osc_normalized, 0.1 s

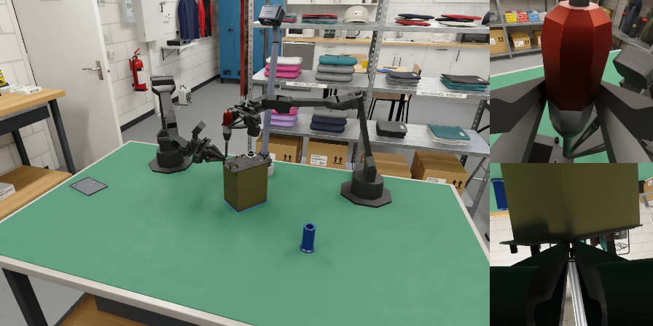R 291 -93 957, -11 95 -29, -99 -9 6, 2. L 286 -74 1091, 83 -50 -26, -50 -86 4, 33. Camera 1341 318 1507, -85 -26 -45, -29 96 0

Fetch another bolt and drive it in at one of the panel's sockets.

[0.000, 0.000, 0.000, 0.002, -0.003, -0.002, 1.00, 0.000, 0.000, 0.000, 0.002, -0.004, -0.001, 0.32]
